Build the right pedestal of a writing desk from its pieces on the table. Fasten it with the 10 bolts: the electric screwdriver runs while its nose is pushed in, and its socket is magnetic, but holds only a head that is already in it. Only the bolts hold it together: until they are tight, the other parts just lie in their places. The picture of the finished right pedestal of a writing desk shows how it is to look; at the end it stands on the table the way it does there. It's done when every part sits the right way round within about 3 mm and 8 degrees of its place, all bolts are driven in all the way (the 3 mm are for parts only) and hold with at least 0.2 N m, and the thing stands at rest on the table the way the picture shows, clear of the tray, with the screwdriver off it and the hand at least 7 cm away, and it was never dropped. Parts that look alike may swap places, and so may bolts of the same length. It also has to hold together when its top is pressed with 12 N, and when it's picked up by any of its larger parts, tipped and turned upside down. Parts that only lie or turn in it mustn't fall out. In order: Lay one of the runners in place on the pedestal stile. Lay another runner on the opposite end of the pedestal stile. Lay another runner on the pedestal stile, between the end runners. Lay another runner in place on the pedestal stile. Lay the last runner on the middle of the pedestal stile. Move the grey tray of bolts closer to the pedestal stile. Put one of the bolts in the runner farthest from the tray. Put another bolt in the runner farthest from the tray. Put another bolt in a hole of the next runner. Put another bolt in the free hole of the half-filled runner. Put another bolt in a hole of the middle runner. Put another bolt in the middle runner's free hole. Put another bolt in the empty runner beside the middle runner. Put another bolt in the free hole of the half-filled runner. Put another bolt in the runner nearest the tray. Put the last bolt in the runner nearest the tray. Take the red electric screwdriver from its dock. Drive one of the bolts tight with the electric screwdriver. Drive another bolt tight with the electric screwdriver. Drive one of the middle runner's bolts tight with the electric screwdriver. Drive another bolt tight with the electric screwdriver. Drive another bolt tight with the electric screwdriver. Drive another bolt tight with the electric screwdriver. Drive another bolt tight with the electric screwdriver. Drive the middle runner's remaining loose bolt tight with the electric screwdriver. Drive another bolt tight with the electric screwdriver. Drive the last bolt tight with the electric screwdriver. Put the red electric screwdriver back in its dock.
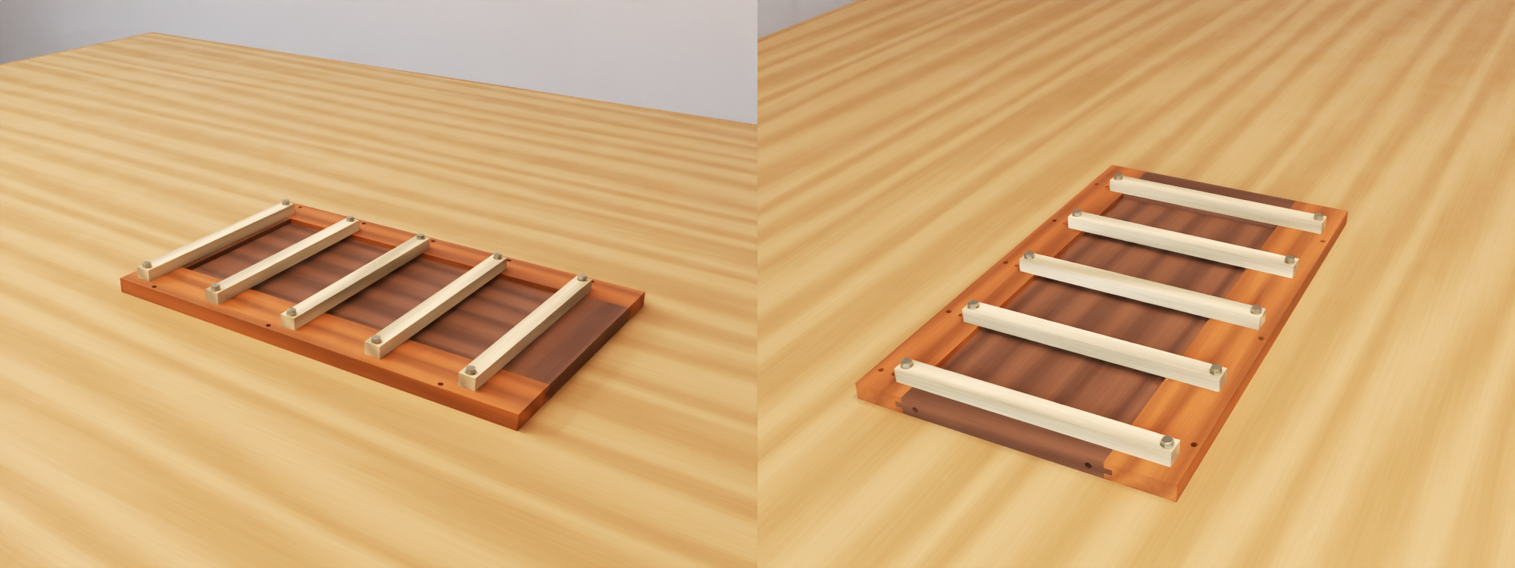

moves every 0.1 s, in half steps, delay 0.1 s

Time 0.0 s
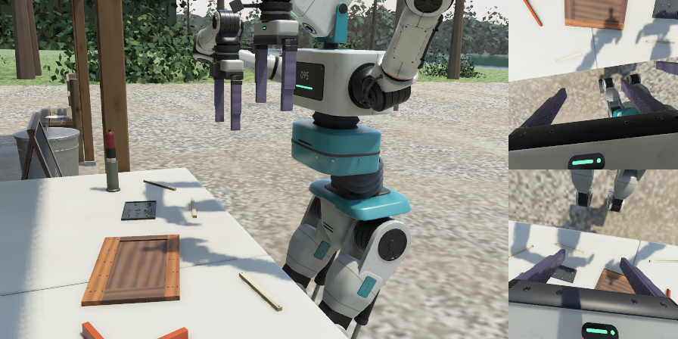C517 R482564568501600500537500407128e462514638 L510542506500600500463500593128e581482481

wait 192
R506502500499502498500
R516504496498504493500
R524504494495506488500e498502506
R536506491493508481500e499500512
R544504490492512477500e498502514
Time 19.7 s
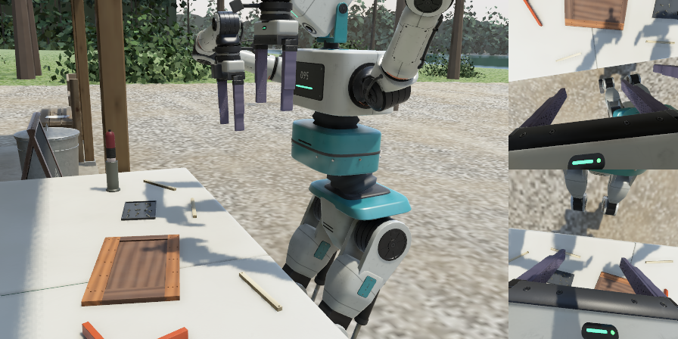C517 R486565567508600497533495406128e461515639 L510542506500600500463500593128e581482481

R554502486492516471500e496506515
R565498485491520464500e495508517
R573492483491524458500e496510522
R578482481492528454500e497510524
R581468477494532448500e497510526
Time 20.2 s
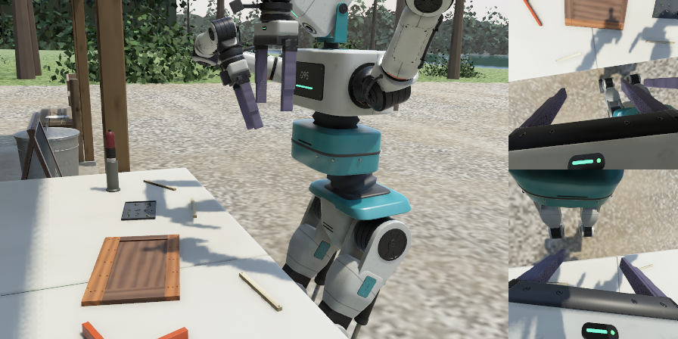C517 R504564563538592485510480403128e461516644 L510542506500600500463500593128e581482481

R580456473496538441500e496512530
R575444469500542435500e495514532
R566430465503546430500e497516532
R549418458509552424500e498518537
R528408452515556419500e498518537
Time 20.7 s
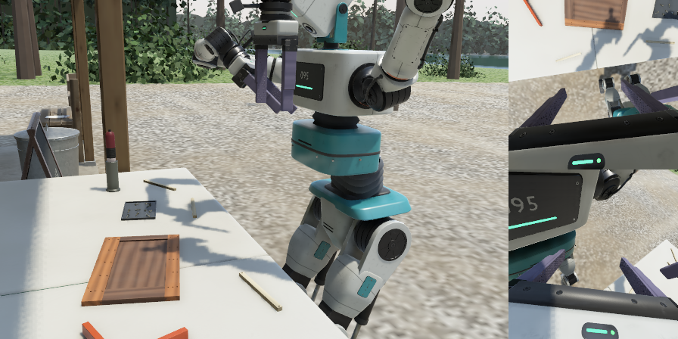C517 R524549554572558462461489409128e460519652 L510542506500600500463500593128e581482481

R500404448518558416500e499518539
R470408444523562411500e501518542
R437420443528564408500e504516543
R406434444531566407500
R375454450533568405500e508506546
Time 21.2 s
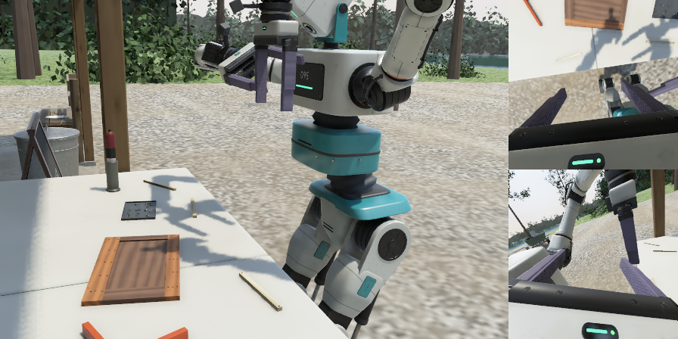C517 R516525539566510425434556449128e460522662 L510542506500600500463500593128e581482481

R349478461533570405500
R327506480534574408500
R312528503534576410500
R308542533531580413500e523476550
R312556563526582414500
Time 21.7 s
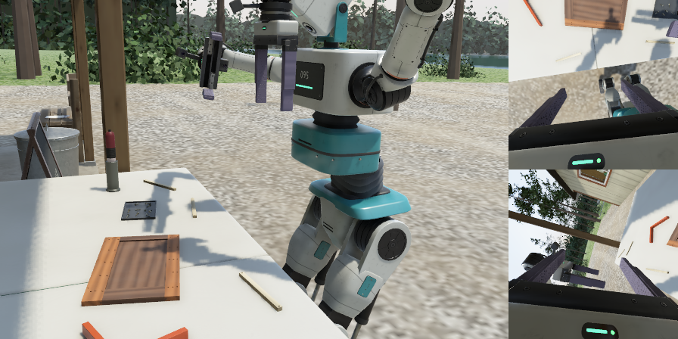C517 R470525534505505400496600505128e464520675 L510542506500600500463500593128e581481480

R324568594523584417500e528474549
R341570621520584422500
R370572642517584426500e534472547
R401576657514584427500e536472543
R435574663511582430500e536478541
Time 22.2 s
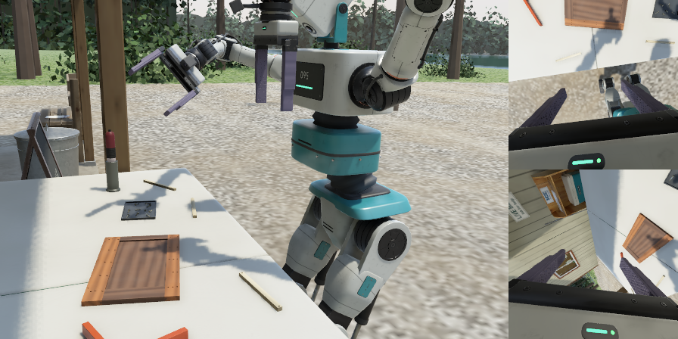C517 R428544565450543425570571494128e472514689 L510542506500600500463500593128e581482481

R470572664510578434500e535484539
R501566658509574438500e533488536
R525560646511568441500
R546554631511562445500e528496527
R560544619510556449500e528494525
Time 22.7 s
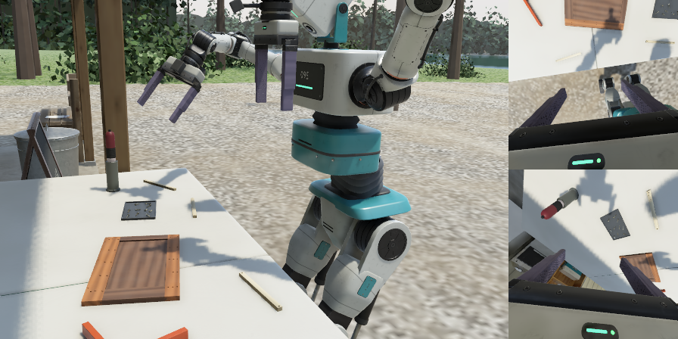C517 R427563608451581468578524442128e482512701 L510542506500600500463500593128e581482481

R571532603509550453500
R574524590511544455500e520500518
R572518575511536460500
R568510561512530466500e515500513
R562506551511526470500
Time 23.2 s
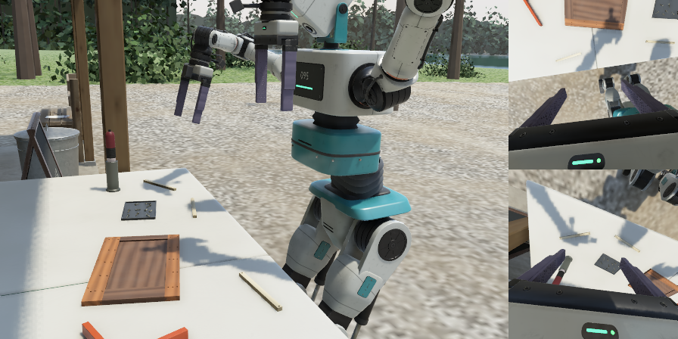C517 R447571634480598491552502415128e489513708 L510542506500600500463500593128e581482481

R554502542509520476500
R545500533506516479500e510500509
R533498524504512485500
R523498515505506489500
R512500508504502495500
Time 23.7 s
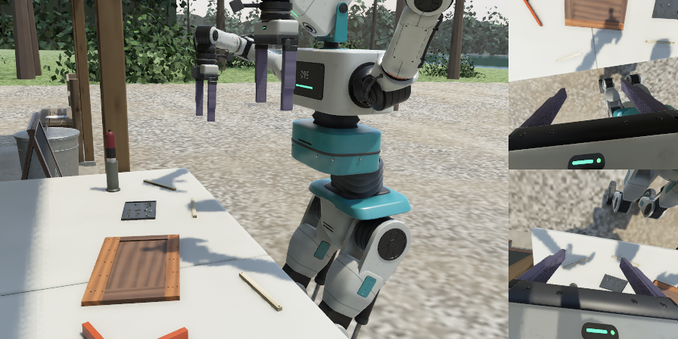C517 R460571643499600498537499407128e492514711 L510542506500600500463500593128e581481481

R503500503501502498500
hold
hold
hold
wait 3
R500502500500500500460 L499504502500502500460
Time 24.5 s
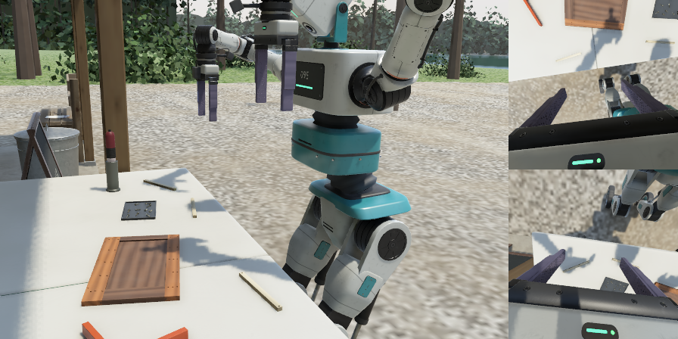C517 R461571644501600499536499407128e492514711 L510542506500600500463500593128e581481481

R500512500500500500460 L501512504500506500460
R500526500500500500460 L500524508500514500460
R498546499 L498542516500524500460
R499560498500498500460 L497560524500532500464
R500564500500498500460e495530503 L496574530500538500500
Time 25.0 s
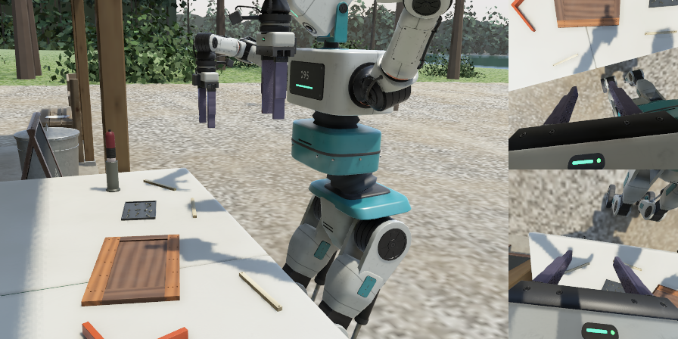C517 R461579644501600499537499407088e492516712 L510549509500600500477500597063e580483479

R500560500 L498582530500544500500
R500544500 L497586532500546500500
R500526500 L497586532502546501500
L497586532502546501500
R500502500 L495584532501544502500
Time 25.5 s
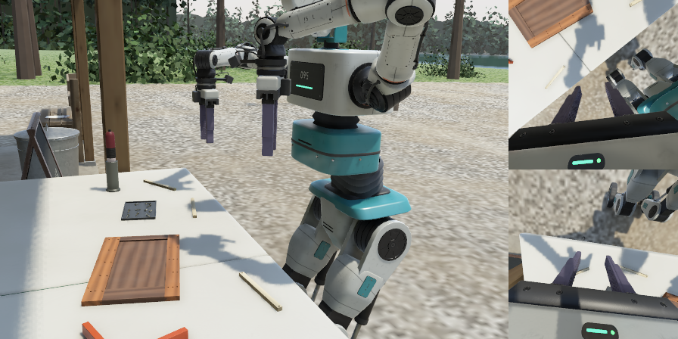C517 R461591644501600500537499407056e491522712 L509572518501600500519500598056e571487477

L495584534499544502500e447524497
L497584534500546500500
L497586532502546501500
L495586532501544502500
L497586532501544502500
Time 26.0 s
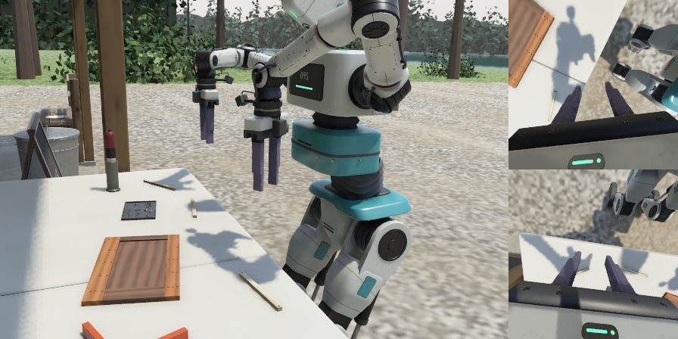C517 R461591644501600499537499407056e491522713 L508597527500600500559500581056e555493477

L498582530500544500500e435544509
L497572526500538500500e444558501
L498558522501532502500e460562493
L499540516501522502500e477550492
L500524508502514501500
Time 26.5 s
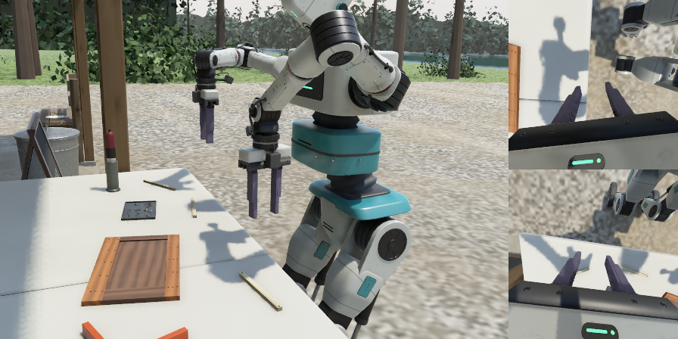C517 R461591644501600499537499407056e491522713 L508616534500600500584500554056e538506479

hold
hold
L500500500
hold
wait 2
R499500498 L501500498 B498500506
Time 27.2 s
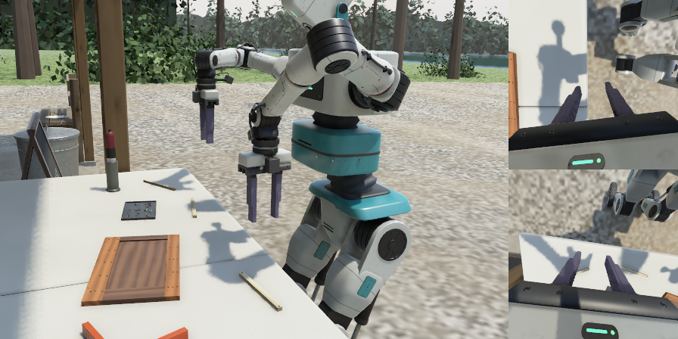C517 R461591644501600499537499407056e491522713 L508618535500600501586500551056e537510479

R495500488502498501500 L506500493500496500500 B493500518
R491498473502492501500 L517500484500492500500e519504485 B487500532
R489498459500490500500e468480468 L527498479499490502500 B481499545
R490500454500490500500 L529500477499490502500 B477499556
R493500459500490500500 L526500482500490500500 B474498564
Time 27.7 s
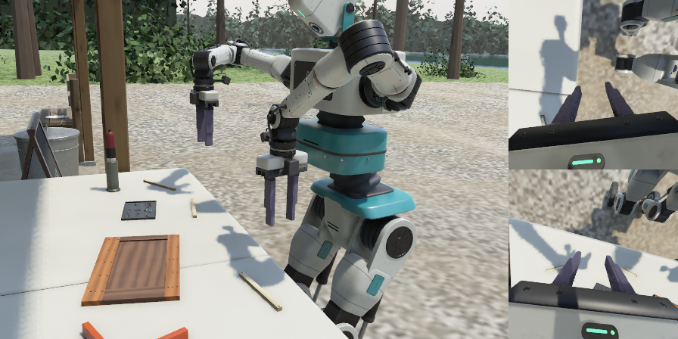C517 R460591630501600500549500413056e481518702 L522618529500600500578500562056e557510476

R496498463498490501500 L523500486500490500500 B472498569
R499500473498492501500 L519500491 B471498571
R500500485 L512498495498496499500 B471498570
R499500496 B473498566
R498500508500502500500 L495500503501502498500 B477499559
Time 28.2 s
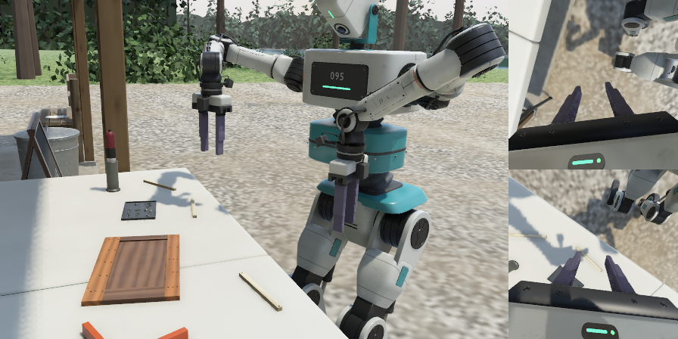C517 R470591600501600501575500434056e468515674 L561618524499600500553500585056e610510483

R497500518500504500500 L486500504501506498500 B481499549
R494502527500508500500 L478500504500508500500 B485500537
R491502539500510500500 L469500506500508500500 B491500524
R489500545500510500500 L464500509500510500500 B497500510
R488502542500510500500 L465502507500510500500 B505500506
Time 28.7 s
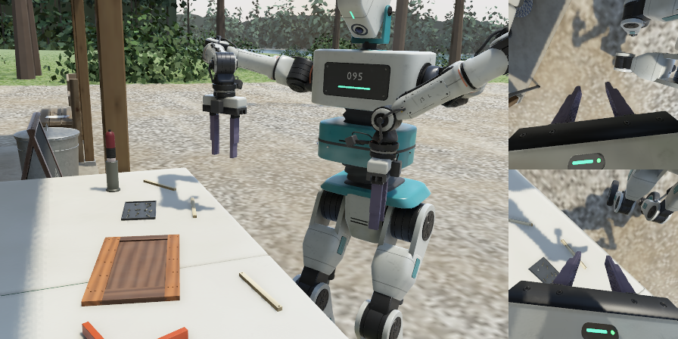C517 R479591593501600501583500444056e466518666 L579618529499600500543500591056e633510496

R492502527 L478500504500506500500 B515500514
R499500498500500500500 L501500498500500500500 B525500526
R503500474502494501500 L516502494500496500500e521506498 B534501537
R505502466502492499500e494474463 L523502494502492501500 B543502546
R507500467501492498500 L524502496502492501500 B550503553
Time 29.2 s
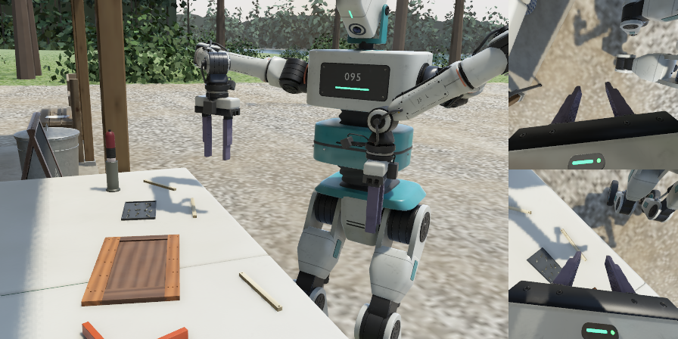C517 R473591580500600500585500448056e457520653 L576618521500600499539501592056e632510491

R509500469500492500500 L521500498500492500500 B556503560
R509500476500494500500 L518500501500494500500 B561504565
R508500479500496500500 L516502502501494498500 B564504568
R507500483500496500500 L510502501 B566504570
R505500491 L506500502500498500500 B566504570
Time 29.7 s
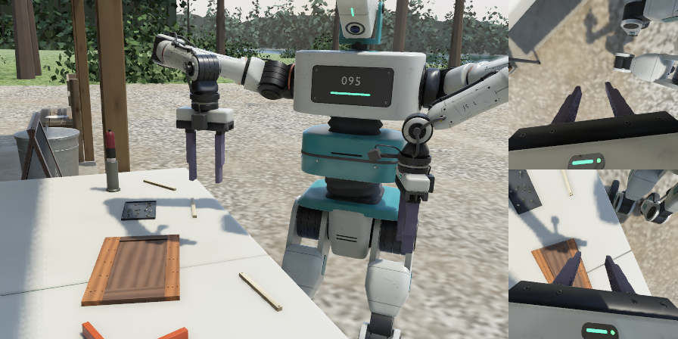C517 R472591519501600501597499475056e438515584 L588618493500600500509500600056e650511478

R503500497 B564504569
B560504565
R498498506 L498500499500502500500 B556504560
R492498512498502499500 L493498496500504500500 B550503553
R487500515498506499500 L487498494500504500500 B543502546
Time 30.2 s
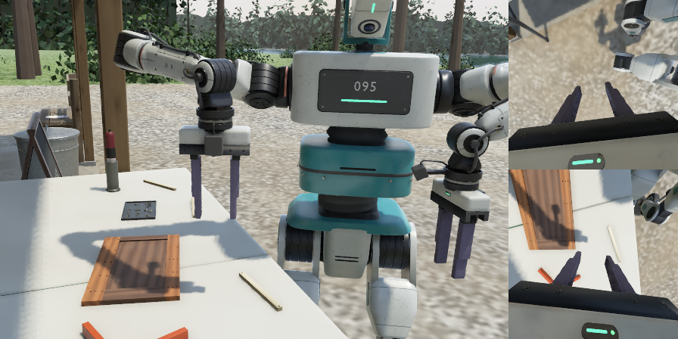C517 R484591461501600502600499502056e434515515 L603618466500600500483500599056e666511467

R482500520500506500500 L483500493500506500500 B534501537
R478500521500506500500 L482500491500508500500 B525500527
R475500524499508502500 L480500490500508500500 B515500516
R472498525499510502500 L478498490498508499500
R473498528500510500500 L476498489498510499500 B500500496
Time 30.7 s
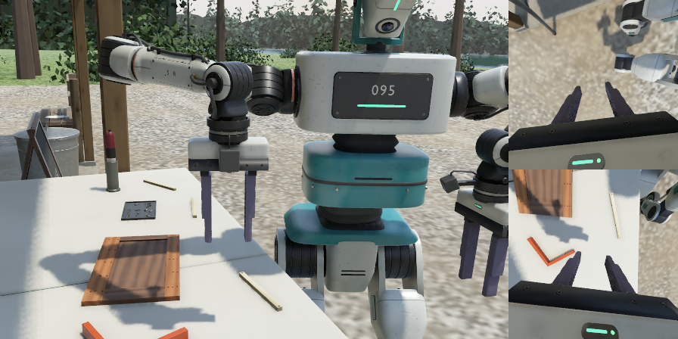C517 R490591438500600501600500509056e434519488 L608618451499600500476499597056e671510460

R473500528498510499500 L476498489500510500500 B499500487
R473502523500508500500 L482496489499508502500 B500500479
R476500520500508500500 L488494490499508504500 B501500471
R479498521500508500500 L490492493499506504500 B501500463
R481500522500506500500 L490492493499506502500 B500500456
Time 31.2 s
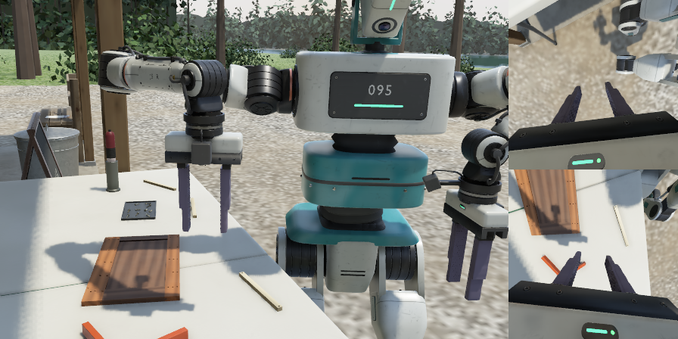C517 R478591450501600500600499494056e428526506 L598617446498600500491500600056e662510452

R483502522502506501500 L489494495499508502500 B500500450
R483500522502506501500 L490494497499506504500 B500500444
R486498519500506500500 L491496495499506504500 B500500438
R488500520500506500500 L490496497499506502500 B500500432
R491500518 L490494499501504502500 B500500428
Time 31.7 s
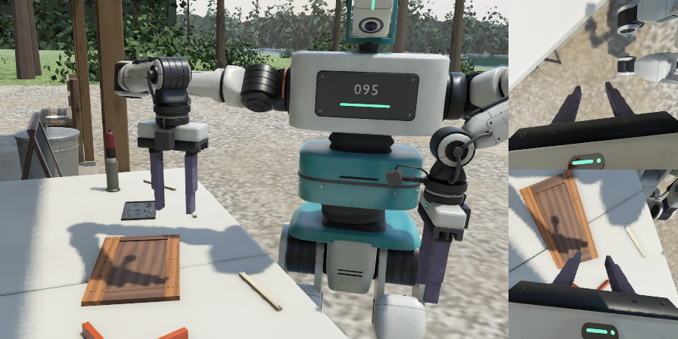C517 R460591476501600500595499468056e427532543 L577616441495600500517501599056e644509434

R493500517502504501500 L492496498501504502500 B500500425
R496500513 L496498499499504502500 B500500422
R497500512500504500500 L496498501 B500500420
R497500510 L496498501499502502500 B500500419
L498498499 B500500419
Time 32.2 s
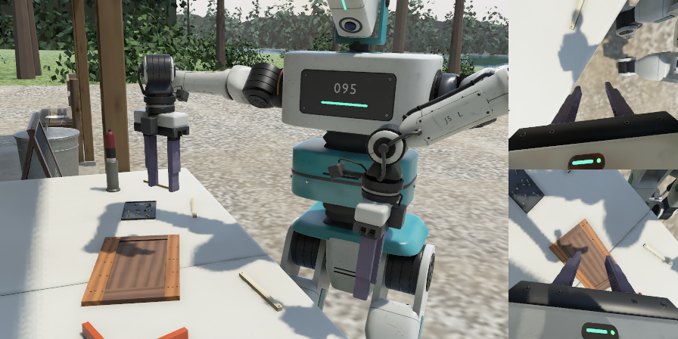C517 R448591513502600500579499439056e439536586 L549615441495600502548501588056e613509415

R501500502 Le505506497 B500500420
R500500500 B500500422
R501500498 L502502501 B500500424
R500500494 L502502499500498500500 B500500427
R499500489502498501500 L504502499 B500500431
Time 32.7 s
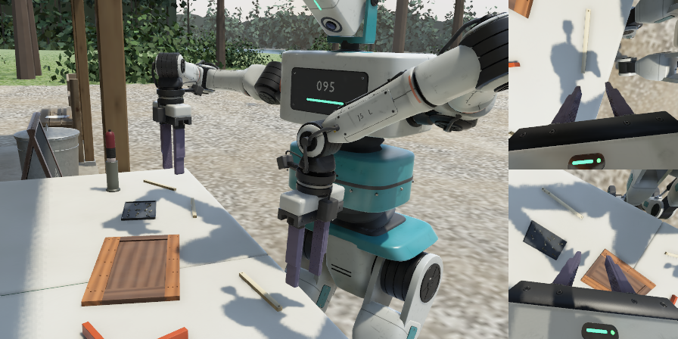C517 R449591550501600500557499418056e463537623 L523615450495600504573501568056e576510405

R497500487502496501500 L505502497499496498500 B500500436
R496500484500496500500 L505502497499496498500 B500500441
R494500484500496500500 L505504495498496499500 B500500447
R493500481500494500500 L508506494498496499500 B500500454
R492500477500494500500 L508506494499494498500 B500500461
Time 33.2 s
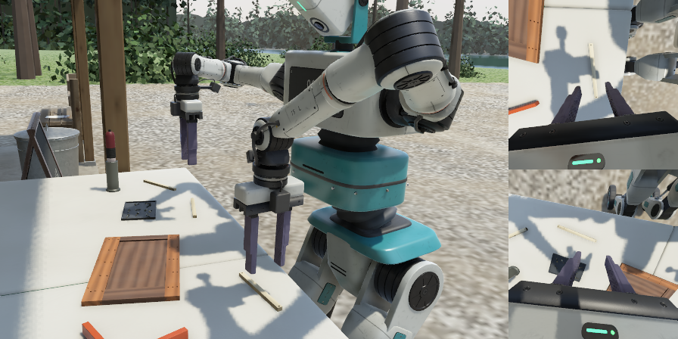C517 R456591574501600500538499407056e484533642 L506615462497600504586500552056e546510406

R492500477500494500500 L508506494499494498500 B500500469
R490500476500494500500 L510506494498494499500 B500500476
R489500474500494500500 L510506493498494499500 B500500484
R489500472500494500500 L510506493496492499500 B500500493
R489500474500492500500 L510506493497492497500
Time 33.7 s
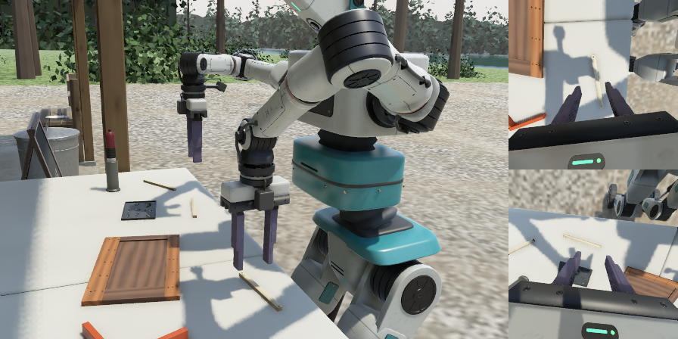C517 R458591579501600500533499406056e490527646 L501617467499600502588500547056e533510409

R490500478e482476484 L510504494499494498500
R494500486500496500500 L505504495
R498498493 L502502499
hold
hold
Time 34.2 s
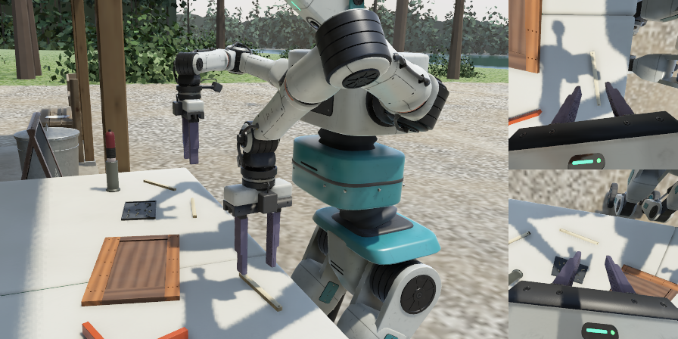C517 R456591574501600500537500407056e486522643 L503618465500600501586500551056e532510409

R498500499
L500500500
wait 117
L500498500
L500494500
L500488500
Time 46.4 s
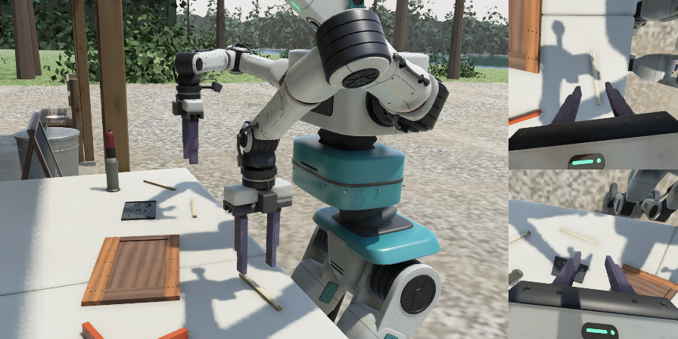C517 R456591574501600500537500407056e486522643 L503618466500600501586500551056e532510409

L500478500
L500468500
L500466500
L500468500
L500476500
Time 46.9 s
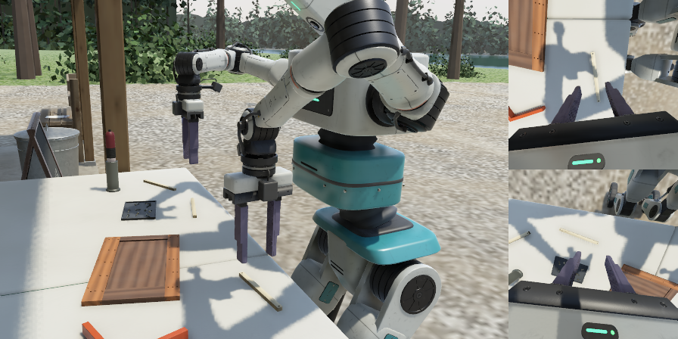C517 R456591574501600500537500407056e486522643 L503611466500600501586500551056e535506409

L500486500
L500494500
hold
hold
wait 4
L501500496
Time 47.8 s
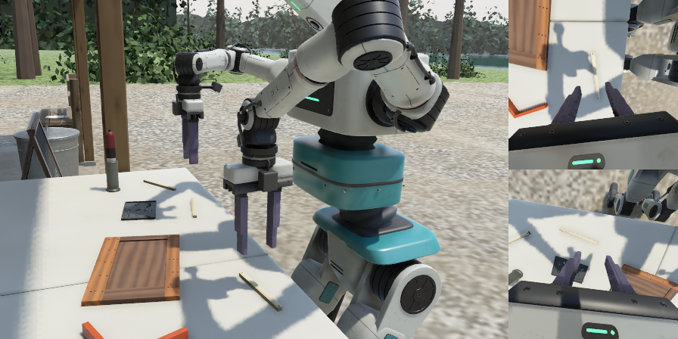C517 R456591574501600500537500407056e486522643 L503608466500600501586500551056e537504408

L499498489498496499500
L498494479498492501500
L499492468495490503500
L499490458493488502500
L497488451493484502500e532482490
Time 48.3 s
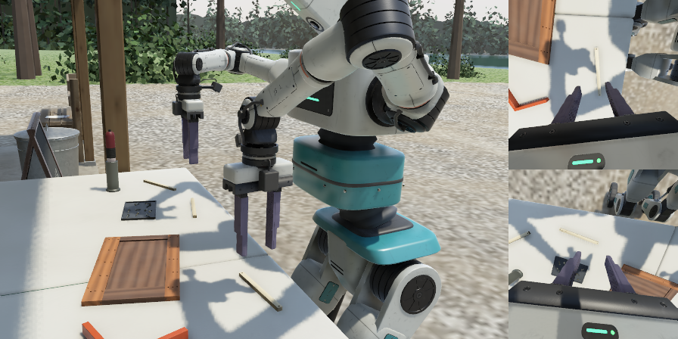C517 R456591574501600500537500407056e486522643 L503607461499600498584502555056e540503407

L499484444493480504500
L503482437493476504500e549480489
L507480431493474504500
L509478430494472507500e560482488
L514478429494468507500
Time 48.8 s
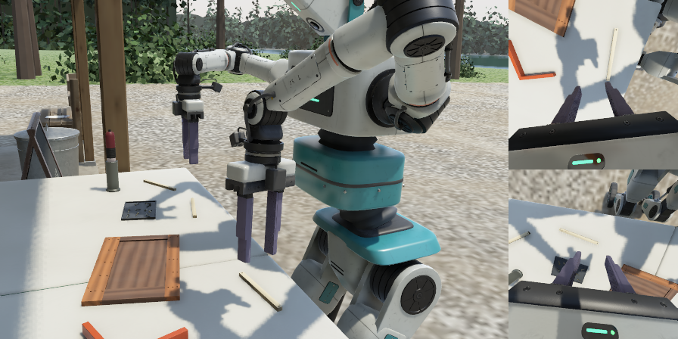C517 R456591574501600500537500407056e486523643 L503602445496600492571508570056e553499403

L518478430496466505500e567490490
L523480434498466506500
L527480441500464506500e576504490
L531484449502464507500e574508494
L530490459506464508500e575520492
